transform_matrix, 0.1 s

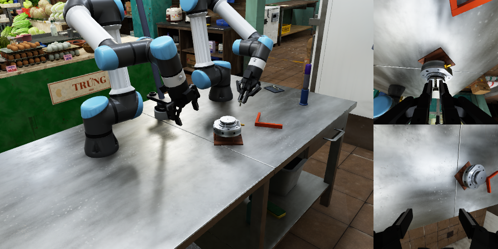R 463 -264 231, -1 34 -94, 1 94 34, 85. L 417 148 164, 1 -59 -81, 100 7 -4, 13. Camera 1184 -959 673, -65 62 -43, 70 71 -4
right matrix: -1.000 0.009 -0.009 0.463 0.005 0.940 0.340 -0.264 0.011 0.340 -0.940 0.231; gripper: 0.085
left matrix: -0.079 0.997 0.005 0.417 0.803 0.067 -0.593 0.148 -0.591 -0.043 -0.805 0.164; gripper: 0.013

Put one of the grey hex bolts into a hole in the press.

right matrix: -1.000 0.009 -0.009 0.463 0.005 0.940 0.341 -0.264 0.012 0.341 -0.940 0.231
left matrix: 0.036 0.999 0.003 0.428 0.795 -0.026 -0.606 0.118 -0.605 0.024 -0.796 0.153; gripper: 0.000
